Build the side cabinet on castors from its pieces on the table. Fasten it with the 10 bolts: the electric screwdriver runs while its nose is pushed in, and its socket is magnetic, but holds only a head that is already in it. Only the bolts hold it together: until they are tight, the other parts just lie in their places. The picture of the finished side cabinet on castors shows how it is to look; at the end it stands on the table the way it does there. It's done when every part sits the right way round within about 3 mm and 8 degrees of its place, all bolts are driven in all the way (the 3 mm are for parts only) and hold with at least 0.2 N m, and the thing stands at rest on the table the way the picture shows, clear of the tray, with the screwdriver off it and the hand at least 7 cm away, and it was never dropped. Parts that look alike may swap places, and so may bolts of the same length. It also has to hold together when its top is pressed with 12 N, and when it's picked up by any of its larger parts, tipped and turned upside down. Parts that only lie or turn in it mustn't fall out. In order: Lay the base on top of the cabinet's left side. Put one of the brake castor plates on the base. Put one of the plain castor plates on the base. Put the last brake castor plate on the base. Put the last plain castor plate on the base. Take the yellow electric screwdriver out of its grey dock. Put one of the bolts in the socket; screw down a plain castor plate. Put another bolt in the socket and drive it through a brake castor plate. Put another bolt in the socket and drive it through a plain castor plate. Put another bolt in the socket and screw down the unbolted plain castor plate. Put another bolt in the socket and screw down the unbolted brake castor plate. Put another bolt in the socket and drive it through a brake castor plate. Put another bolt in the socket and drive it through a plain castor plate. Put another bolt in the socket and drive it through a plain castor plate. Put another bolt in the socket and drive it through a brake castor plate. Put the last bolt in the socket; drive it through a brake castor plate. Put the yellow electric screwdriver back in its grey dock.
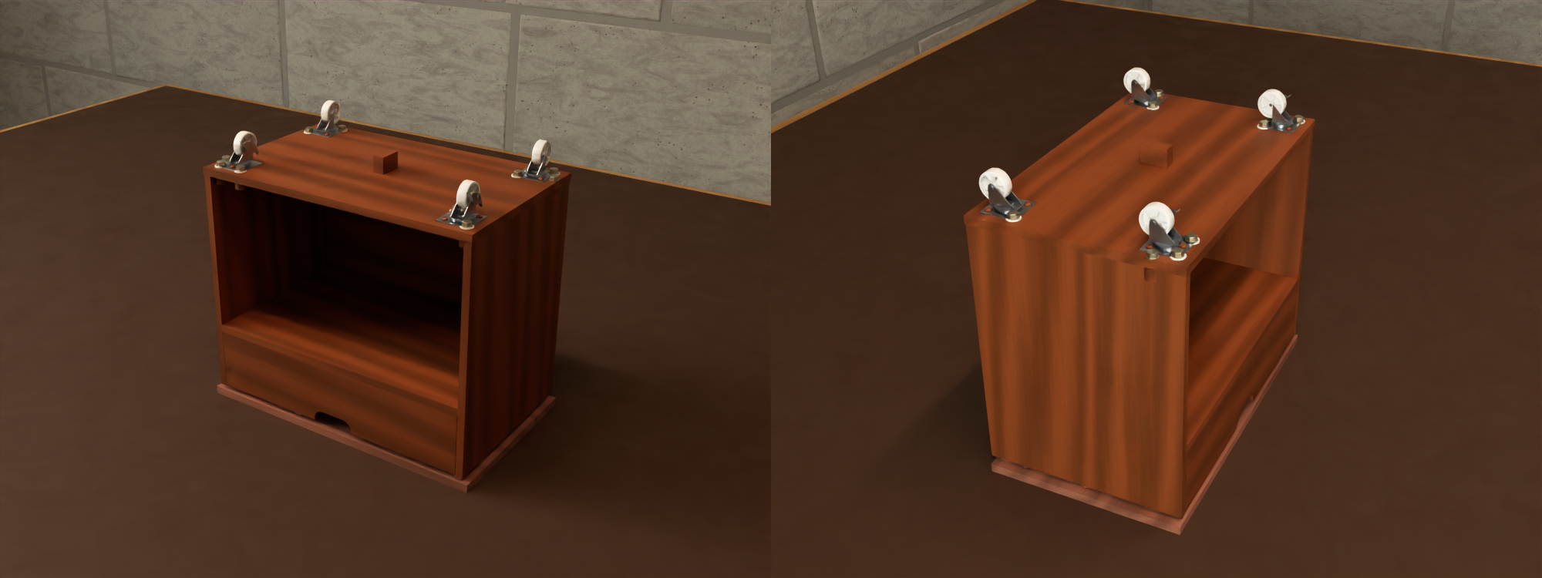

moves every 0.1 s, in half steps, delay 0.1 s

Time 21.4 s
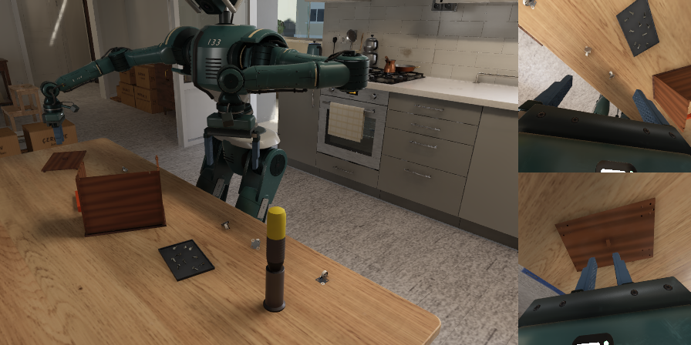C523 R294628629500600501525501403030e356548663 L482594478499600501403499525110e556537493

R506524496
R507542492
R508556490
R507554492
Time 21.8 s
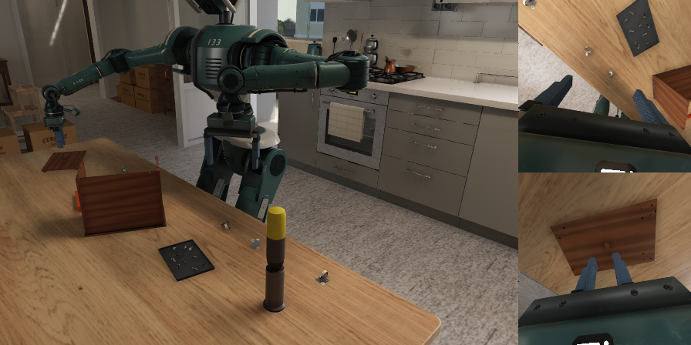C523 R295633628500600501525501403030e356550662 L482594478499600501403499525110e556537493

R506542496
R503530499
R502522501
R501514498
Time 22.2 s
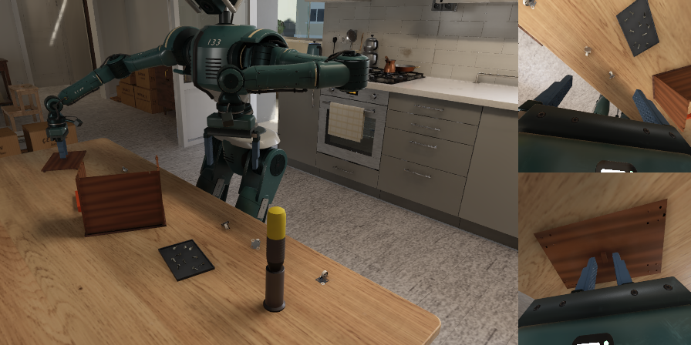C523 R296643627500600501525501403030e355554658 L482594478499600501403499525110e556537493

hold
R500500500
R499498502500500500470
hold
